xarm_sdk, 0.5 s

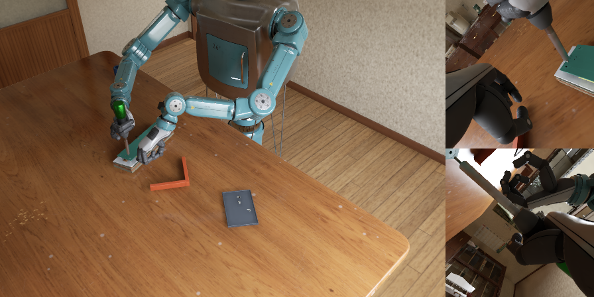R 712 -40 188, 98 18 -1, -18 98 4, 0, tips 35 64 103, 20 38 68, 6 38 67. L 641 64 75, 0 0 -100, -98 18 0, 3, tips 17 -34 106, 18 -60 108, 7 -43 74. Base. Camera 1345 928 1044, -60 -48 -64, -62 79 -1
right.set_servo_cartesian([712.1, -39.8, 188.0, 101.2, 87.8, 111.5])
right.set_gripper_position(0)
right.move_thumb(35.0, 63.9, 102.7)
right.move_index(19.8, 38.1, 67.7)
right.move_middle(5.6, 37.6, 67.0)
left.set_servo_cartesian([640.9, 64.4, 75.1, -179.9, 0.3, -100.1])
left.set_gripper_position(23)
left.move_thumb(17.4, -34.1, 106.5)
left.move_index(18.5, -59.9, 108.0)
left.move_middle(6.6, -43.5, 74.5)
base.move(0.0, 0.0, 0.0)

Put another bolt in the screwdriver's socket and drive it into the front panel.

right.set_servo_cartesian([714.4, -35.0, 183.7, 109.0, 87.7, 119.3])
right.move_thumb(34.5, 65.2, 101.9)
right.move_index(21.1, 47.2, 56.8)
right.move_middle(5.9, 45.4, 58.7)
left.set_servo_cartesian([640.6, 64.3, 75.2, -179.9, 0.3, -100.1])
left.set_gripper_position(18)
left.move_thumb(17.4, -34.7, 106.9)
left.move_index(18.5, -59.9, 107.9)
left.move_middle(6.6, -43.5, 74.6)
